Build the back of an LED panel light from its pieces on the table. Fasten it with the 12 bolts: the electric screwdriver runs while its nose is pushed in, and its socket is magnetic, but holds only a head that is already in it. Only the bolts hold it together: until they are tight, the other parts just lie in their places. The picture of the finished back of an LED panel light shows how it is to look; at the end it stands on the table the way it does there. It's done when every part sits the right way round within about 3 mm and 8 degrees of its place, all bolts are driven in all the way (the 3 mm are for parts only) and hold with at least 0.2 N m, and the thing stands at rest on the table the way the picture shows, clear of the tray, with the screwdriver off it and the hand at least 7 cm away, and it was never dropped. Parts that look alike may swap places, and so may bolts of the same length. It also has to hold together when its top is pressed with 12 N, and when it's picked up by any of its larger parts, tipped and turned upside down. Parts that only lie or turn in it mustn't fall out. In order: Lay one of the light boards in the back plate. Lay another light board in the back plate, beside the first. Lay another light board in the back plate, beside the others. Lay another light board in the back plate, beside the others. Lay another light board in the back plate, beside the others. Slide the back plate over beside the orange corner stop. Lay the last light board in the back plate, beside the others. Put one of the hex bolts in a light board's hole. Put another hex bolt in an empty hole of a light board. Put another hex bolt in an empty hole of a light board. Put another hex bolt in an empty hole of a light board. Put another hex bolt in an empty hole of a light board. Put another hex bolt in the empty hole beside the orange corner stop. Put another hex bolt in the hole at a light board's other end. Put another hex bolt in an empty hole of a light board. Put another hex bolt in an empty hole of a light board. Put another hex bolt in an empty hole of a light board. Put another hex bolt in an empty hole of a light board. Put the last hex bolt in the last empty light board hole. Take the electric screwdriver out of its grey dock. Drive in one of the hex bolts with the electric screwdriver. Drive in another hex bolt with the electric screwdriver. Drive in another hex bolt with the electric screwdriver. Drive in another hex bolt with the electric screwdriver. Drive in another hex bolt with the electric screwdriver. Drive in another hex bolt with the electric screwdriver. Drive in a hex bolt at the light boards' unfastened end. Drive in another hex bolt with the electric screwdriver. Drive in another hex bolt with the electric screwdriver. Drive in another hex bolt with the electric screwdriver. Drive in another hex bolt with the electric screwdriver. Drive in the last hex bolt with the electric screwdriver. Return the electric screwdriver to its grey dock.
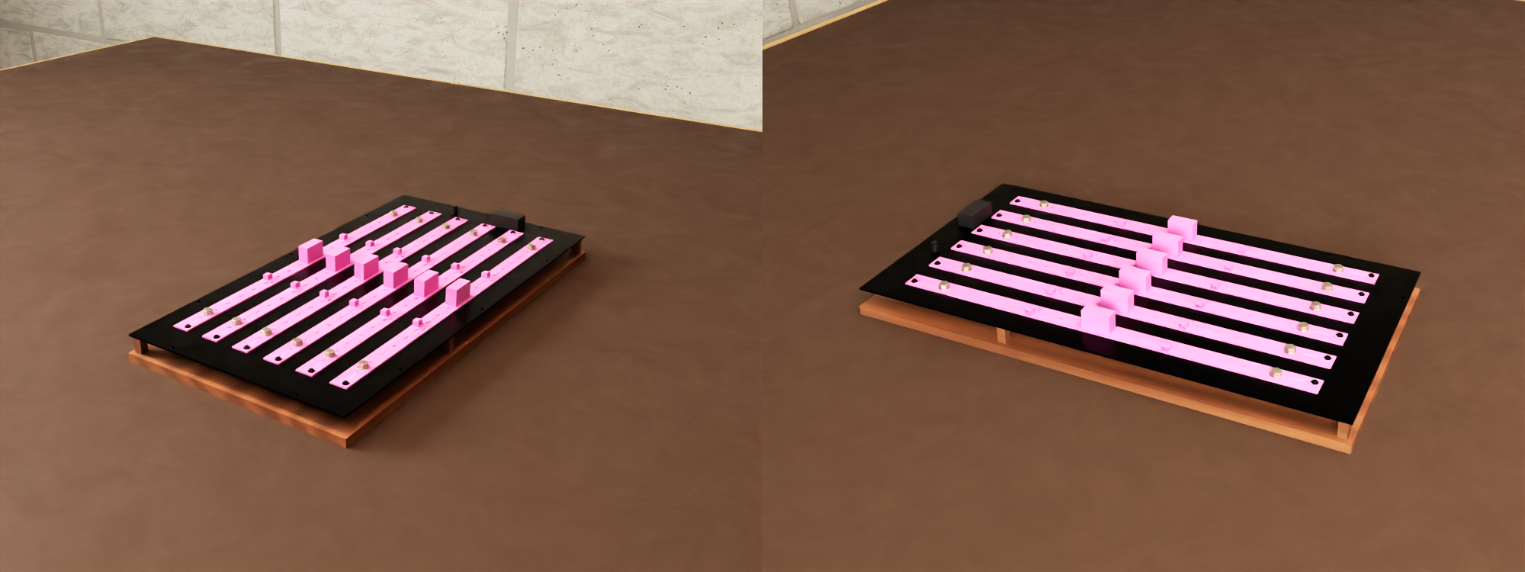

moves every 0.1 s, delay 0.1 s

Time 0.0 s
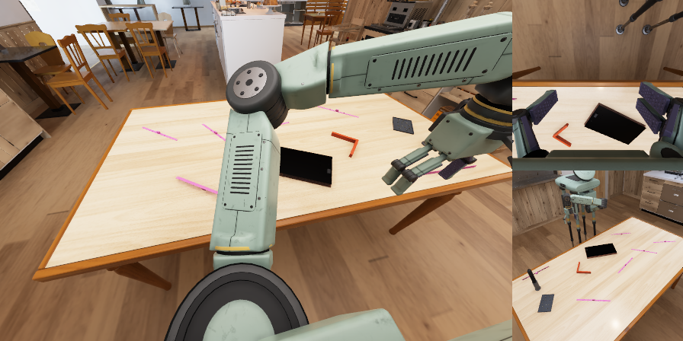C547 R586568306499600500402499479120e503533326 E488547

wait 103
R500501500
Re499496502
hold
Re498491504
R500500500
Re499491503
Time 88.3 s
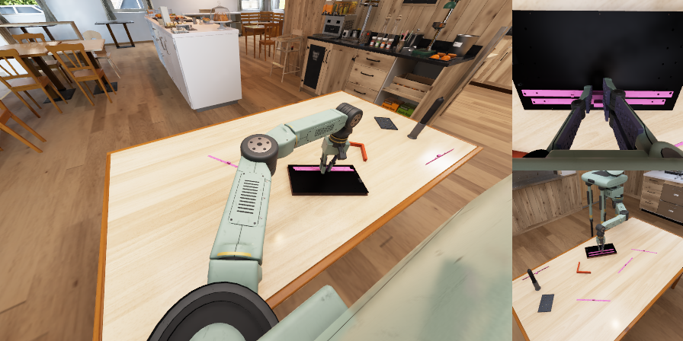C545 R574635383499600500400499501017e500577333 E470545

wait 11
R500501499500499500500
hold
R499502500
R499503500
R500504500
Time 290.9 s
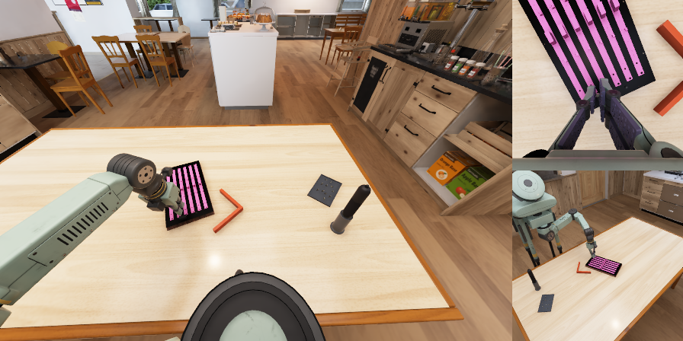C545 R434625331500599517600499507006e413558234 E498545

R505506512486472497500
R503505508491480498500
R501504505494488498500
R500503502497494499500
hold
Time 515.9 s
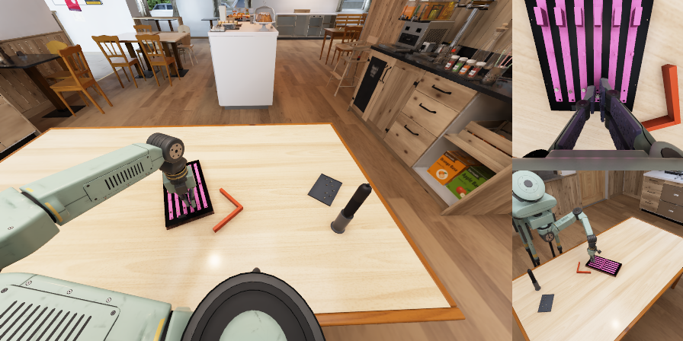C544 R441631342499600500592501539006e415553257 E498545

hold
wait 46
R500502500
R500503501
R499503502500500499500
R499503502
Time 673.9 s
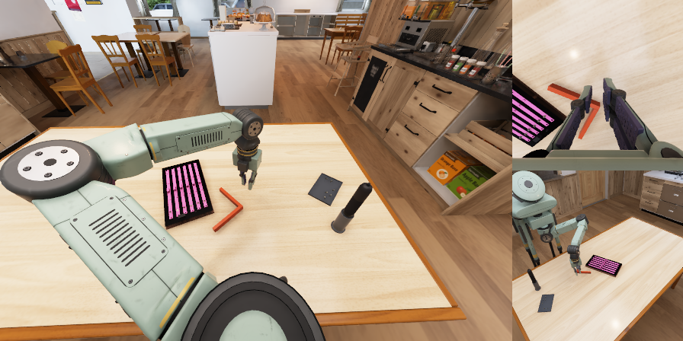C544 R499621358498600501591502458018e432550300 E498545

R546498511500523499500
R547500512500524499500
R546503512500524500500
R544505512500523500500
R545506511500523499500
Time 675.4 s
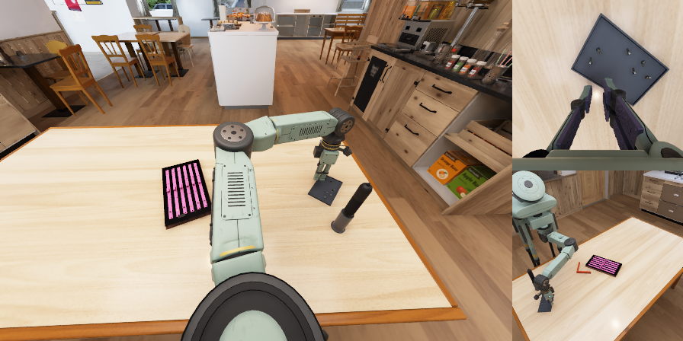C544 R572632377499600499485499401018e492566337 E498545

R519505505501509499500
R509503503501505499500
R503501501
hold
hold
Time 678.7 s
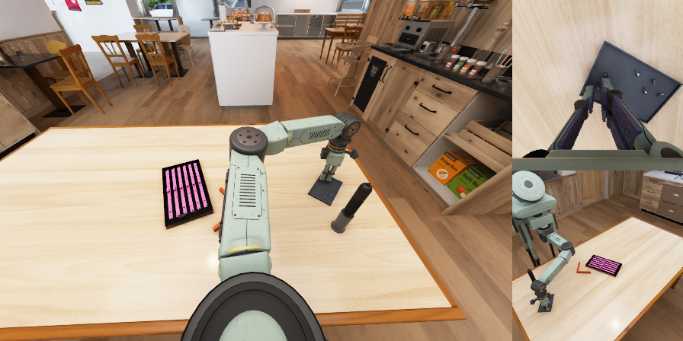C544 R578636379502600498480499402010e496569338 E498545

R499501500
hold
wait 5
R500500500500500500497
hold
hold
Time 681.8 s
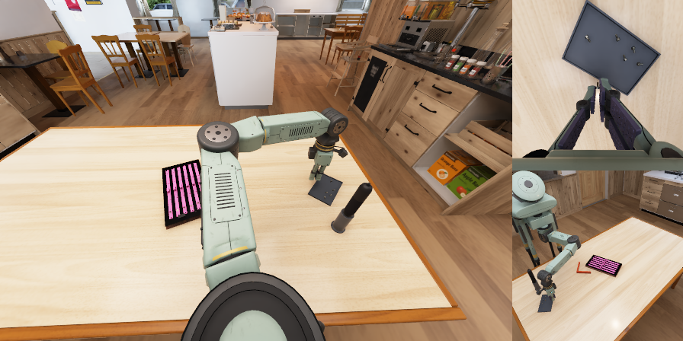C544 R558628371503600499490500401006e472562332 E498545

R455489484499493501500
R456490485499494501500
R455492483499494501500e460496476
R454494481499493501500
R453494481499493500500
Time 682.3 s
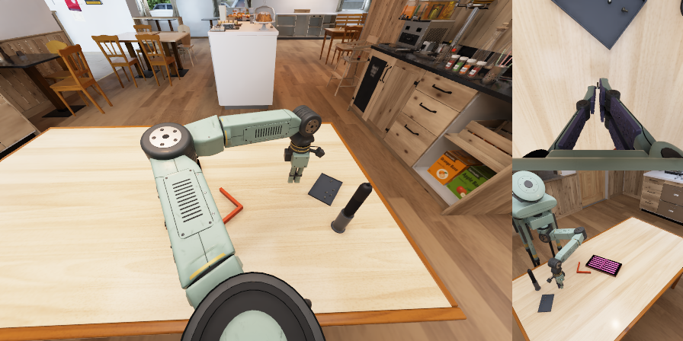C544 R533623362502600500502500400006e449558320 E498545

R455495484499494500500
R454496484499494501500
R454496483500493501500
R454496483500493501500
R454496482499493501500
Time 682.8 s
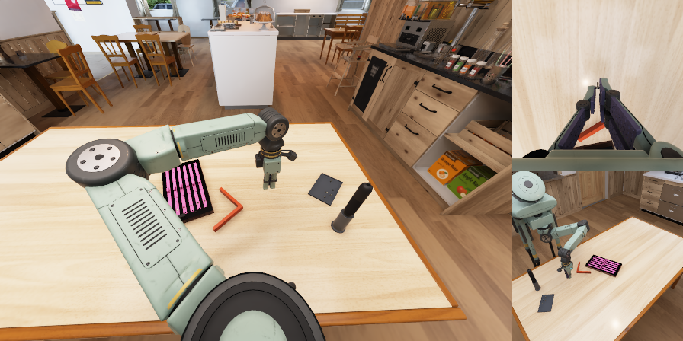C544 R509620352502600500515500401005e431556300 E498545

R455497483499493500500
R457498484499494500500
R457500484499494501500
R457502484500493501500
R456504484500493501500
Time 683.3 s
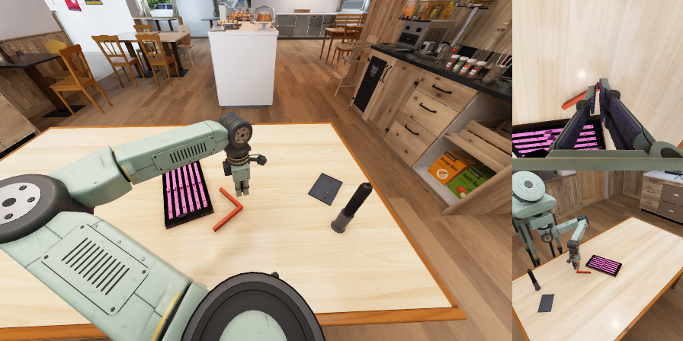C544 R487619344502600500525499403005e420557283 E498545

R456505484499494500507
R455505483499494500500
R515498506500502500500
hold
hold
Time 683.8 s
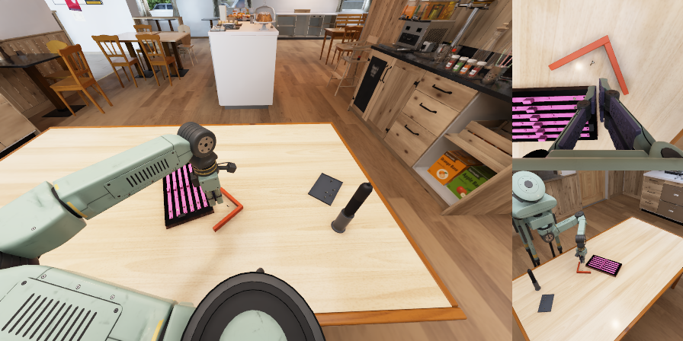C544 R476620340503600500531500405004e417558273 E498545

hold
R500499499501500500500
hold
hold
hold
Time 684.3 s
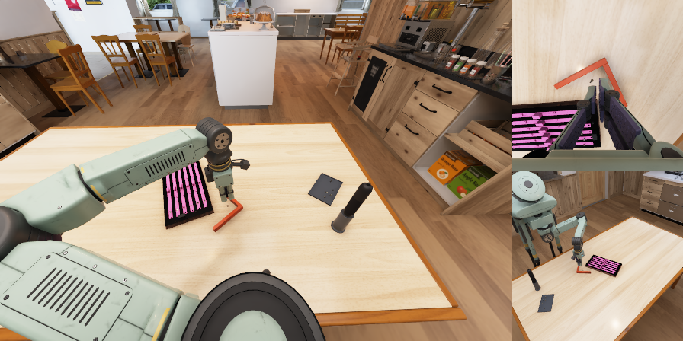C544 R477620340501600500531500405004e416558272 E498545

hold
hold
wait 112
R499501500500502500514
R498502501500505500500
R498505502500511500500
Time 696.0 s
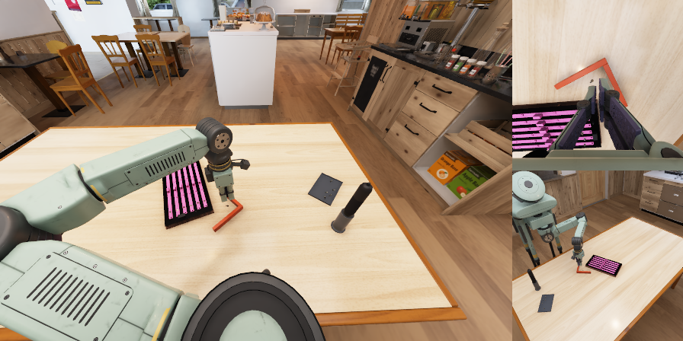C544 R476620340501600501529500404006e416558272 E498545

R497508503500519501500
R495511504500525501500
R494513506500527501500
R494514506500526500500
R495515504500521500500
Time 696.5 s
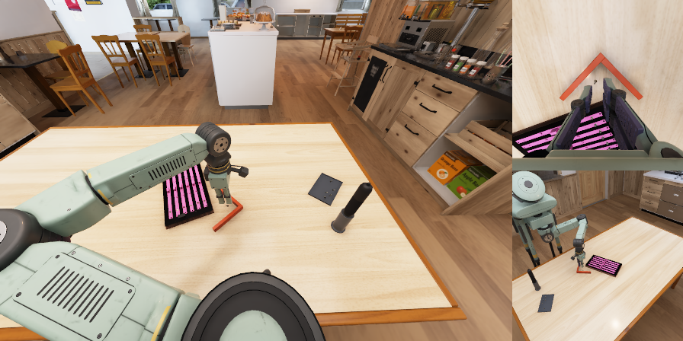C544 R474626343500600500489500401018e416564274 E498545

R497514502500514500500
R499510501500507501500
R500506501
R500502501501501500500
hold
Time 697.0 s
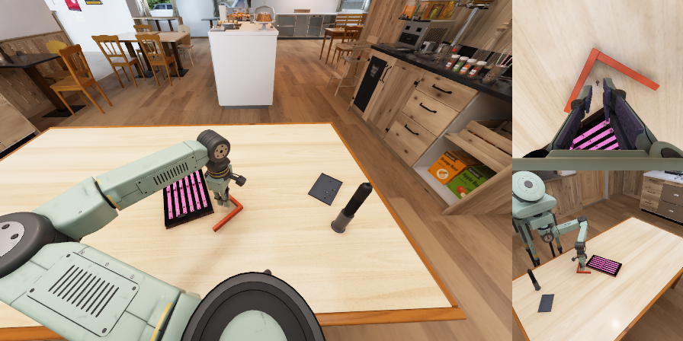C544 R473631344500600500471500404018e415567274 E498545

hold
hold
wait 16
R500501500500500500492
R500503499500506500500
R501505499500512500500
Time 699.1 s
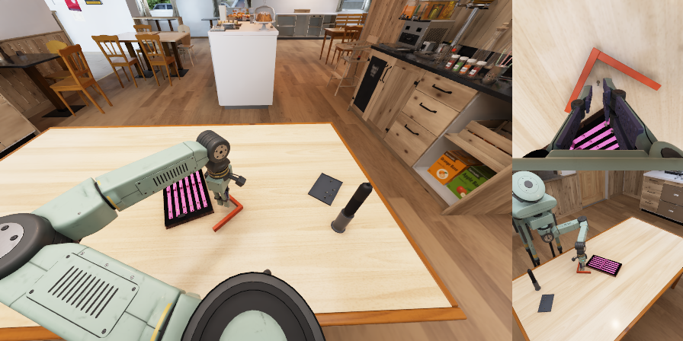C544 R473631344500600500470500405011e415567274 E498545

R501506499501510500500
R501506499
R500506499
R500505500
R500505500
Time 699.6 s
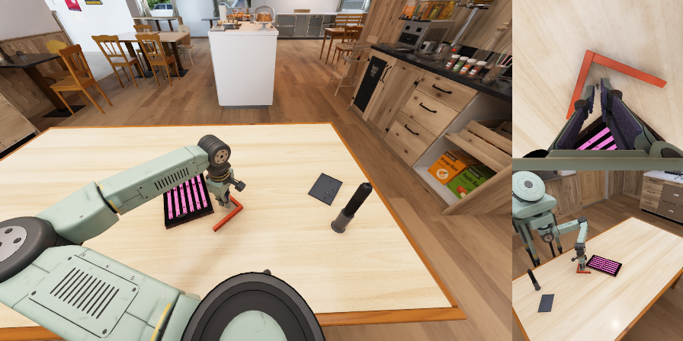C544 R473635343500600501459501409010e415569274 E498545

R500505500
R500505500
R500504501
R501504501
R501503500
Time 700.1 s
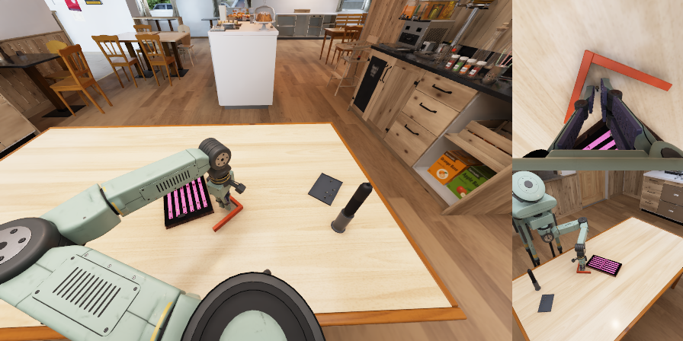C544 R473637344500600501459501409010e415570274 E498545

hold
R500501500
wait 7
R500500500
R500499500500500500497
hold
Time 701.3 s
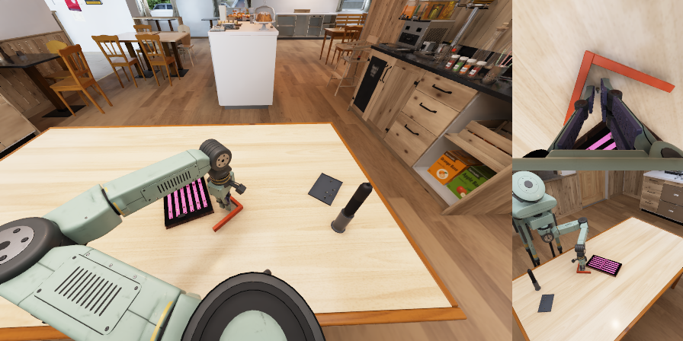C544 R473638344500600501459501409010e415571274 E498545

R499499500
R499499500500500500497
R500500500
hold
hold
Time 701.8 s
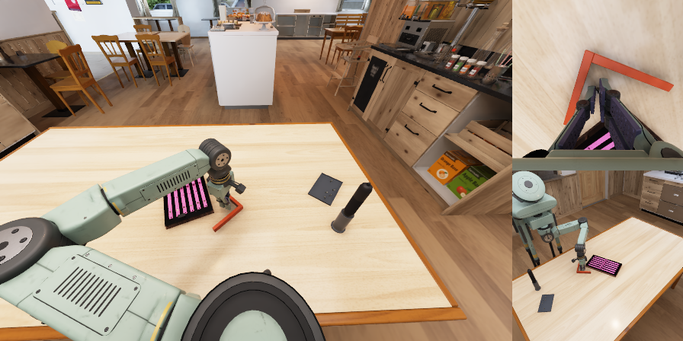C544 R473637344500600501459501409005e415570274 E498545

hold
hold
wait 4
R500499500
R500498500
R500496500
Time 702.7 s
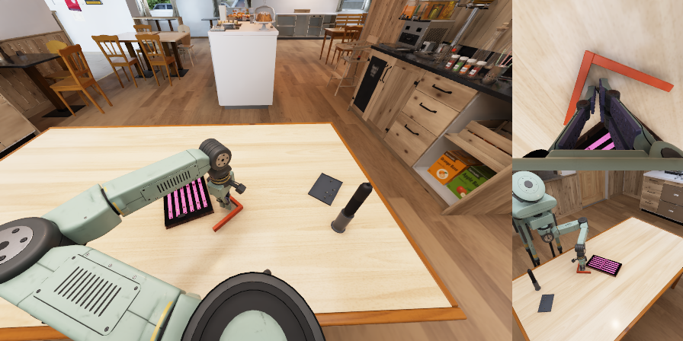C544 R473637344500600501459501409005e415570274 E498545

R499492500
R499488500
R499486499
R499486499500498500500
R496487498500491500500
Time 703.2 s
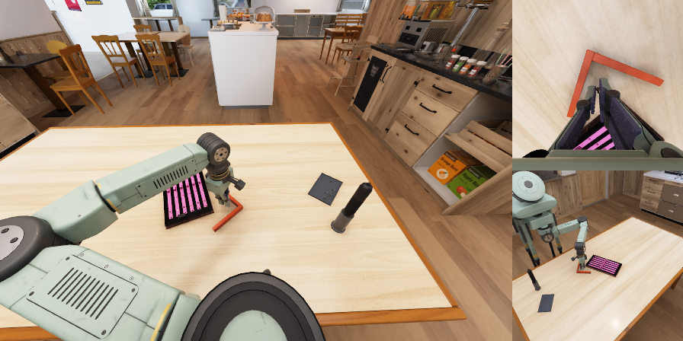C544 R473631343500600501460501408005e415567273 E498545

R493488497500484500500
R489490494499476500500
R487492492499470500500
R485493491500466500500
R486493491500465500500
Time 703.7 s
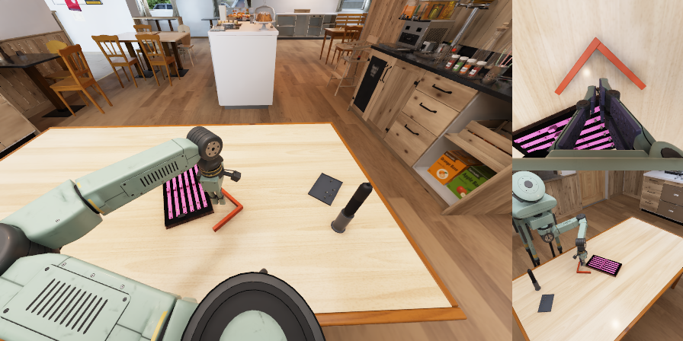C544 R467626340500600501506501400005e414562266 E498545

R485493491500464500500
R485494492500465500500
R485494492500465500500
R486495492500464500500e500493485
R487495492500464500500
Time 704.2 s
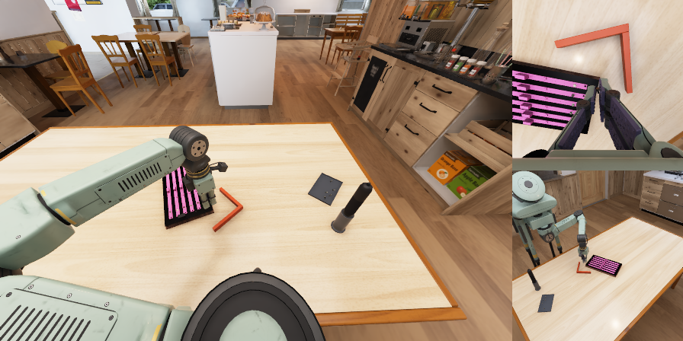C544 R459622335499600501567501426005e414557257 E498545

R487496492500465500500
R488496493499465500500
R488497493499465500500
R487498494500465500500
R486498493500464500500
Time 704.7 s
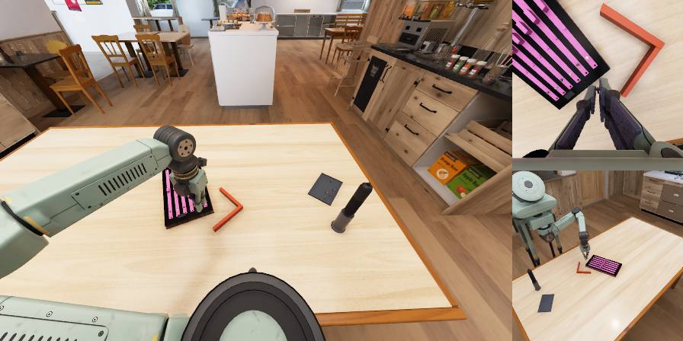C544 R453621332499600500597501476005e415553252 E498545

R487498492500465500500
R487500493500465500500
R487501493500465500500e500502488
R486502494500465500500e497511489
R487503495500465500500
